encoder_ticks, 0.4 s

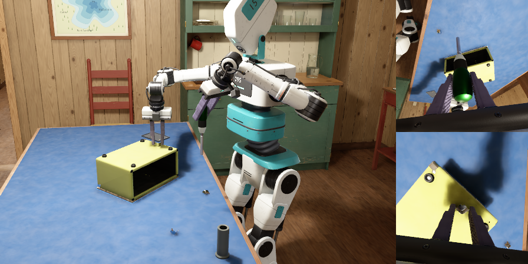R joints 82 35 -84 96 84 -97 1, 467 -168 171, -4 -8 -100, -86 51 0, 31. L joints 96 63 -68 107 116 -85 -25, 443 191 392, 15 -53 -83, 96 27 0, 38. Torso joints 387. Base. Camera 1163 1460 829, -46 -83 -33, -88 48 1
2985,2441,1094,3139,3003,940,2063,31,3145,2766,1270,3261,3372,1077,1760,38,387,0,0,2048

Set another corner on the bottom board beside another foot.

2993,2441,1100,3138,3010,931,2062,26,3146,2766,1271,3260,3373,1076,1760,0,387,0,0,2048
